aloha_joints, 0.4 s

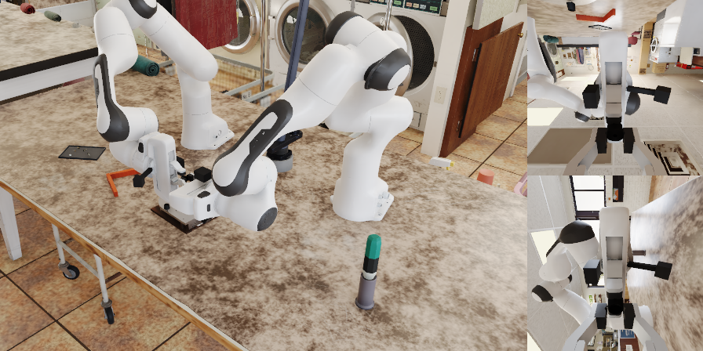R joints -22 41 54 123 98 51 -70, 519 65 209, 1 100 0, 0 0 -100, 18. L joints -39 31 49 134 86 67 24, 520 90 209, 0 -100 0, 100 0 1, 17. Camera 1308 1005 924, -67 -55 -51, -64 77 2
[-0.680, 0.536, 0.860, 2.338, 1.494, 1.169, 0.425, 0.21, -0.388, 0.721, 0.944, 2.148, 1.715, 0.893, -1.227, 0.22]

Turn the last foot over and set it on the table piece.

[-0.679, 0.538, 0.858, 2.337, 1.494, 1.168, 0.423, 0.40, -0.387, 0.722, 0.943, 2.146, 1.714, 0.894, -1.227, 0.00]
